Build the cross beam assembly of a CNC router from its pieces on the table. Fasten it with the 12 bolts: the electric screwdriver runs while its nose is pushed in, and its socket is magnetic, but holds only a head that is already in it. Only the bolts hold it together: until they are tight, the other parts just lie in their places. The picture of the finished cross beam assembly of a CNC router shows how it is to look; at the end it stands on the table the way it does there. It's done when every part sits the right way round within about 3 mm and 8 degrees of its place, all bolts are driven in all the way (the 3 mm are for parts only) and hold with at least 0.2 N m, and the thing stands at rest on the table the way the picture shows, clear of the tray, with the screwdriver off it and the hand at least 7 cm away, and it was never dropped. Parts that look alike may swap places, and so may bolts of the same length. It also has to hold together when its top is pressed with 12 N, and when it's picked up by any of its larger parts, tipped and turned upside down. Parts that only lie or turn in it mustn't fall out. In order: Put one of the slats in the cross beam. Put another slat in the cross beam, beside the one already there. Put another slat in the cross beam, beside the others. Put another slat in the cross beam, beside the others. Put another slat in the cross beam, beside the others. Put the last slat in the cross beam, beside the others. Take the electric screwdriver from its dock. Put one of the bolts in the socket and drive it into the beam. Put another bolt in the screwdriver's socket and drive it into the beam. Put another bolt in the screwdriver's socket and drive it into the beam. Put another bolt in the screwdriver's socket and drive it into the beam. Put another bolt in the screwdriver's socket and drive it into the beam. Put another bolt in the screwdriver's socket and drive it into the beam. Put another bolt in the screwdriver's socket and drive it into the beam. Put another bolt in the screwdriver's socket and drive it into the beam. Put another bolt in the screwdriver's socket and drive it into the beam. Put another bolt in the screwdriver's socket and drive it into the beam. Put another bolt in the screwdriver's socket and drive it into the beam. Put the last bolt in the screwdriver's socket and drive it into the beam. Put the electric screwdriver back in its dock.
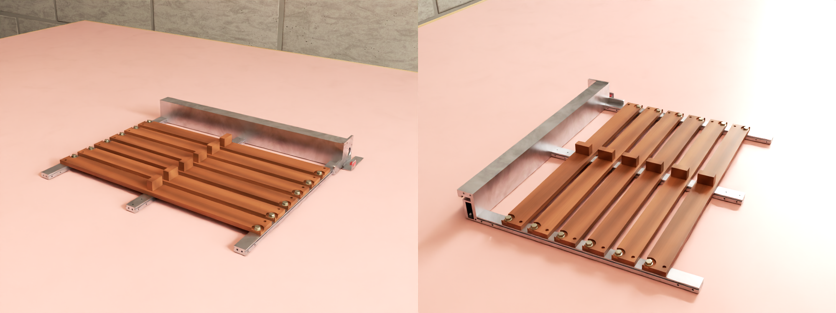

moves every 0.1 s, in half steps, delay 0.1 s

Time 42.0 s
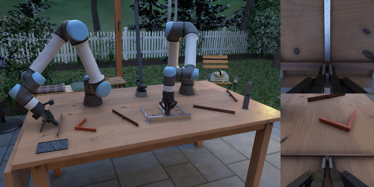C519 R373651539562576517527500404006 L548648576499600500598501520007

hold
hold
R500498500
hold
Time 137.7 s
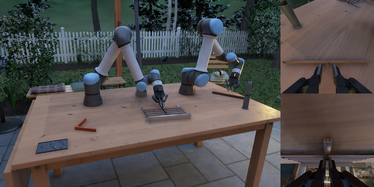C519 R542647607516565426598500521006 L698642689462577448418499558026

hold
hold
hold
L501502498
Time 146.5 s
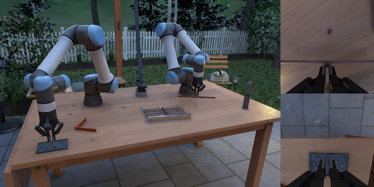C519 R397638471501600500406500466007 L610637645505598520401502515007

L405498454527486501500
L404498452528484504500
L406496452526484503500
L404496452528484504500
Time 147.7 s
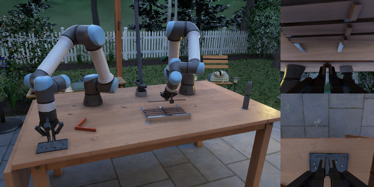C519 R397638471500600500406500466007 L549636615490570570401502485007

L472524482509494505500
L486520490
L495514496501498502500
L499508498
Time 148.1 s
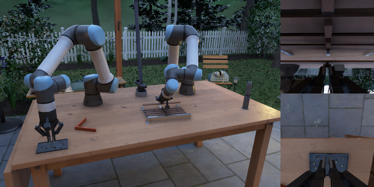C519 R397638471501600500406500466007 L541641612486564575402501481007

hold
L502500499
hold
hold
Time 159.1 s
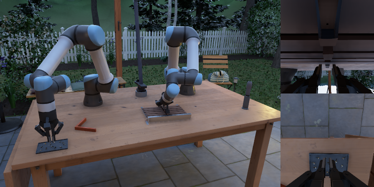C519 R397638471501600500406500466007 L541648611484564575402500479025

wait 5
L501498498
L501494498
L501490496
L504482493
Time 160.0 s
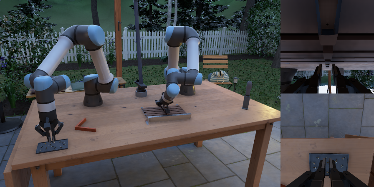C519 R397638471501600500406500466007 L541647610484564575402500479026

L509472490
L522466488498500499500
L541462489494500498500
L560460492490502497500
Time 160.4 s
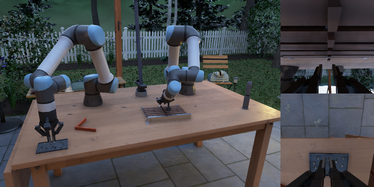C519 R397638471501600500406500466007 L544642608484565574402500479026

L578464497488502497500
L591470503487502496500
L600470506485504496500
L602468508485504496534
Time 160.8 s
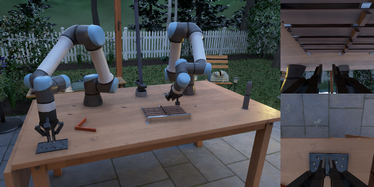C519 R396638471501600500406501466007 L559634608485571569402499480026

L602468508485504496500
L602468508485504496500
L602468508483504495500
L604468509483504495500
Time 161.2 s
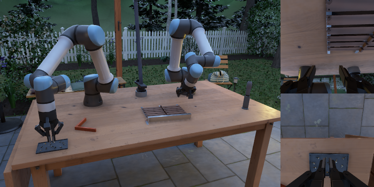C519 R397638471501600500406501466007 L581627609488579560402499482060

L604468509485504496500
L604468507485504496500
L604466507485504496500
L603466504485504496500
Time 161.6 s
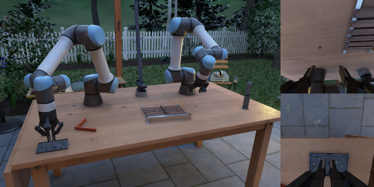C519 R397638471501600500406501466007 L604620611491586550401499484060

L601468504483504495500
L600468506483504495500
L600470508485504496500
L604470507485502496500
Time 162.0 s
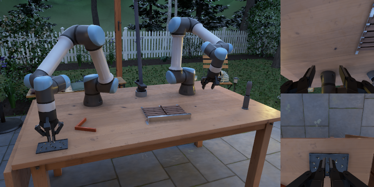C519 R396638471501600499406501466007 L625613612493592539401499486060

L604470509485502496500
L604468507485504496500
L606470508485504496500
L605472505485502496500
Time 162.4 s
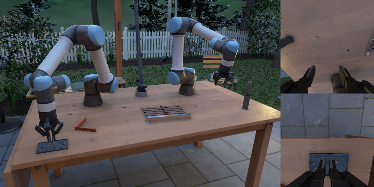C519 R396638471501600499406500466007 L648606614496596528401499488060

L605470505483502495500
L604468507483504495500
L602464508485504496500
L595468509484502498500
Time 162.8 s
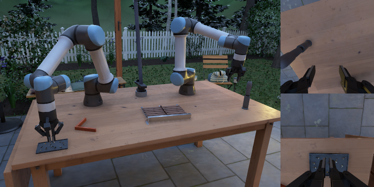C519 R397638471501600499406500466007 L671600616498599515401500490060

L594472506484502498500
L584482505487502496500
L565490504490502497500
L547498503492500498500
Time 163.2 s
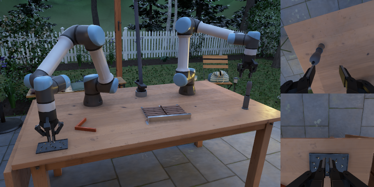C519 R396638471501600500406500466007 L690594617499600505400500491060

L525504499496500499500
L513504499
L504504499
hold
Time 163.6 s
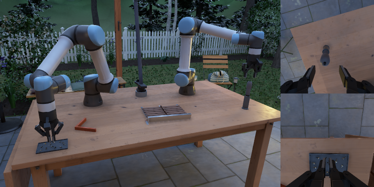C519 R397638471501600500406500466007 L697594617500600501400500492060

hold
L500500500
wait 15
L502506499
L502512499
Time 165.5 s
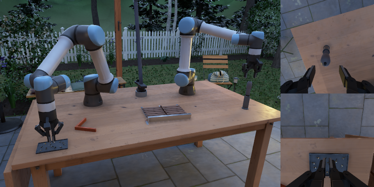C519 R396638471501600500406500466007 L697594617500600501400500492060

L504522501
L504532501498500499500
L504540501
L503540503
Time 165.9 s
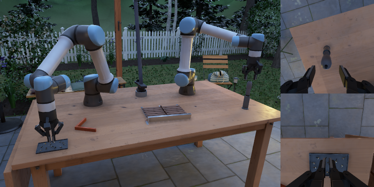C519 R397638471501600500406500466007 L698599617500600501400500492060

L504542501
L502540499
L501538498
L500532500
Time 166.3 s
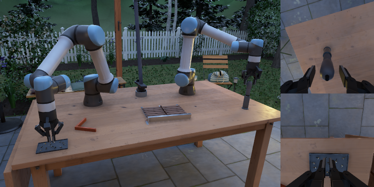C519 R397638471501600500406500466007 L699608617500600501400500492060

L500524500
L500516500
L500508500
hold
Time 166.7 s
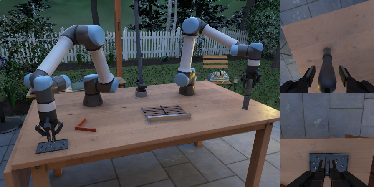C519 R397638471501600500406500466007 L699613617500600501400500492060

hold
L500500500500500500460
L500500500500500500460
L500500500500500500460
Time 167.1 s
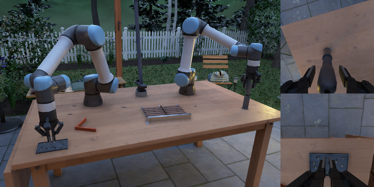C519 R397638471501600500406500466007 L699614617500600500400500492052

L500502500500500500490
L500502500500500500490
L500502500500500500490
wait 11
L500500500
L500496500
L500490500
L499478502
L499464502
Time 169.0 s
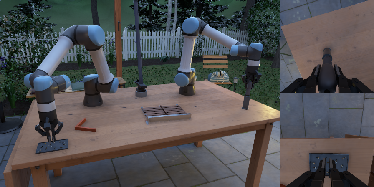C519 R397638471501600500406500466007 L699613617500600500400500492034

L502450501
L502440501
L499438502
L499438502
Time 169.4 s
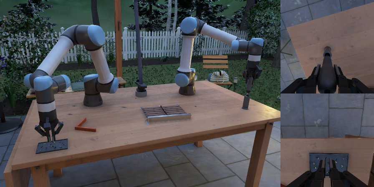C519 R397638471501600500406500466007 L699603618501600500400501492034

L500440500
L500440500
L495444496
L489446495
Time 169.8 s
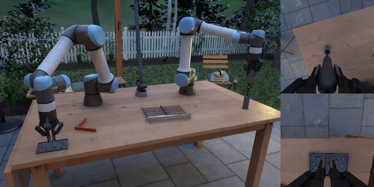C519 R397638471501600500406500466007 L699590618501600500400501492034

L474458488
L456470481
L434484475
L415496469500502500500
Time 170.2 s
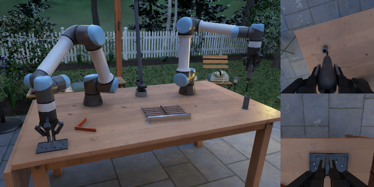C519 R396638471501600500406500466007 L693581615501600500400501492034

L404502464
L401504461
L398504458499502502500
L398504458
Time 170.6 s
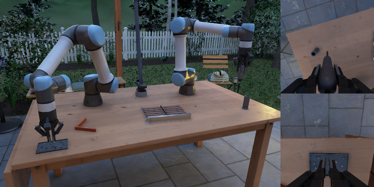C519 R397638471501600500406500466007 L673582608501600501400501493034

L396506462
L398508464
L398510464499502502500
L398510464
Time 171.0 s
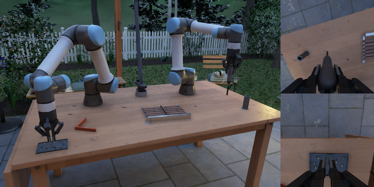C519 R396638471501600500406500466007 L651583599501600501400501493034

L398508463
L401506461
L399506461499502502500
L398508463
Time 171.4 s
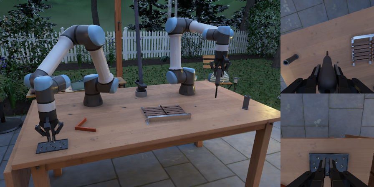C519 R397638471501600500406500466007 L629585592501600501400501494034

L398508464
L396506464498502501500
L396506464
L394508463
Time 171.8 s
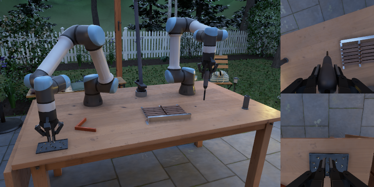C519 R397638471501600500406500466007 L607587584501600501400501495034

L396508462
L398508458499502502500
L399506459
L401506461
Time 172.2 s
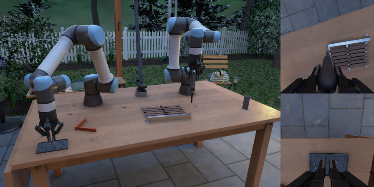C519 R397638471501600500406500466007 L584589575501600500400501496034

L398504463
L396506462499502502500
L397508460
L397508460
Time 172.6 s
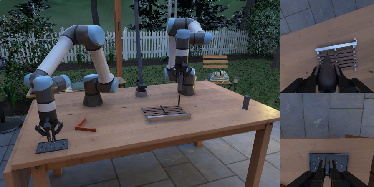C519 R396638471501600500406500466007 L562590567501600500400501497034

L399506461
L401508461499502502500
L401510459
L398510458
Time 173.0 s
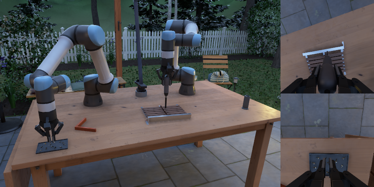C519 R397638471501600500406500466007 L540592559501600500400501498034

L397510460
L397510460498502499500
L397508460
L401508461
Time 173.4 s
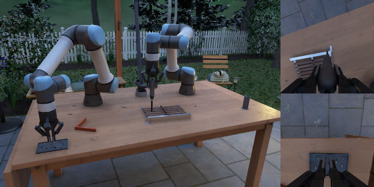C519 R397638471501600500406500466007 L517595550501600500400501499034

L408508465499502502500
L417510470
L434506477
L455504483
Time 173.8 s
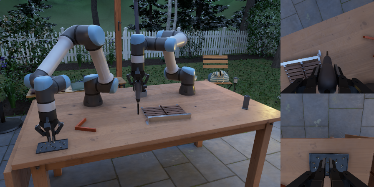C519 R397638471501600500406500466007 L497596543501600500400501500034

L474498488
L489500495
hold
hold
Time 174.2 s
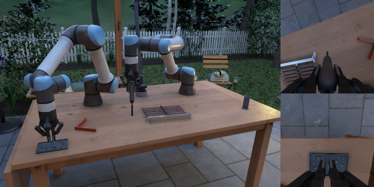C519 R396638471501600500406500466007 L490597540501600500400501500034

hold
hold
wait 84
R500500500500502500500
R499500502500508500500
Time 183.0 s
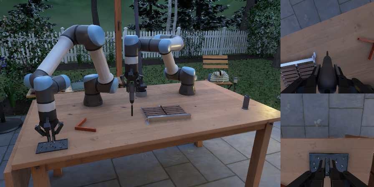C519 R396638471501600500406500467007 L490597540501600500400501500034

R498500501498518499500
R493502502496536499500
R490504505494556498500
R486502506492572500500
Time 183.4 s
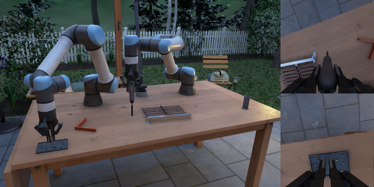C519 R395639472501600498401501487007 L490597540501600500400501500034

R482500505491584502500
R481502507491592504500
R481504507493594504500
R481504507492596506500
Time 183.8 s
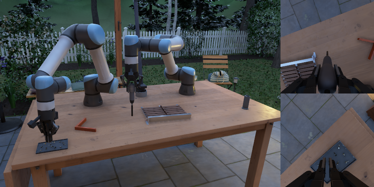C519 R392639473496600492413500549007 L490597540501600500400501500034

R481504509493594509500
R482502512495594509500
R482502512495596509500
R483502510497596510500
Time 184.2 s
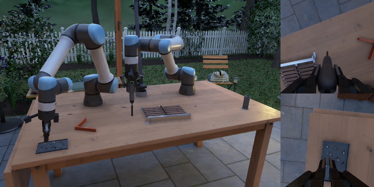C519 R387640475486599495466500594007 L490597540501600500400501500034

R485504510499596510500
R485502510501596511500
R482502512504596509500
R480502511506596508500
